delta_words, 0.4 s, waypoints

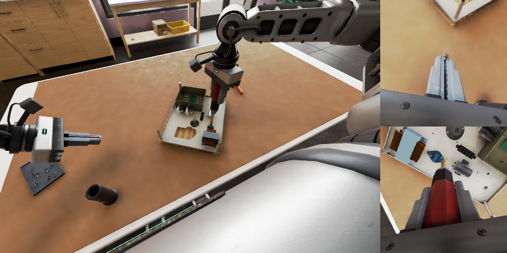R 94 313 354, 1 100 0, -51 1 86, 31. L -287 348 203, 64 68 36, 50 0 -87, 2. Base. Head -25 54. Camera 1248, 0 81 59, 100 0 0

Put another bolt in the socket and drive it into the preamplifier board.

R right 1 down 9 near 1 cw 1 tipleft 1 close 31 L down 1 tipaway 0 close 2 B500500500 E501500
